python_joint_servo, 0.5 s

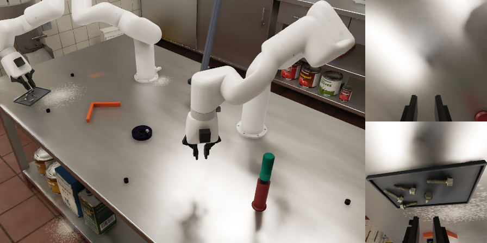R joints -13 58 -41 67 51 99 23, 565 -586 71, -11 56 -82, -98 -20 0, 19. L joints 72 -40 -74 143 -46 60 -99, 426 359 129, 0 0 -100, -77 64 0, 24. Camera 1080 887 861, -59 -55 -59, -68 73 0
right.servo_j([-0.236, 1.014, -0.708, 1.171, 0.890, 1.731, 0.397])
right.gripper.move(0.019)
left.servo_j([1.263, -0.707, -1.284, 2.500, -0.803, 1.049, -1.730])
left.gripper.move(0.024)

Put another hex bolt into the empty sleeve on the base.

right.servo_j([-0.223, 1.004, -0.710, 1.229, 0.912, 1.688, 0.413])
